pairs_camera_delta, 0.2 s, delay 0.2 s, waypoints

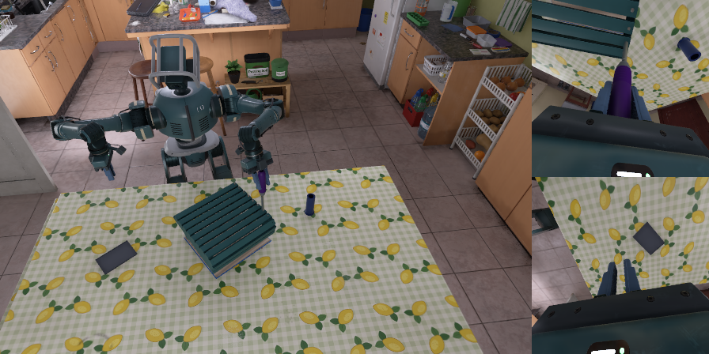R -608 -6 1362, 2 72 69, 15 68 -71, 14. L -11 28 1328, 24 87 42, 81 -42 41, 31. Base. Camera 1283, -2 -72 -70

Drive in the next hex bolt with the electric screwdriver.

R: position x=+1 y=+0 z=-1 | L: position x=+0 y=+1 z=+5 rotation rx=-0.2 ry=-0.5 rz=+0.2 grip=-30 | base forward=+0 left=+0 turn_left=+0.0
